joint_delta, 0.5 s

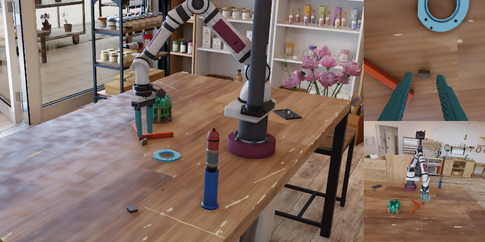R joints -27 38 107 -8 43 24, 337 177 53, -6 1 -100, 19 98 0, 40. Camera -580 1514 665, 47 -82 -33, -86 -51 3

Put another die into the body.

R501512497506487500494
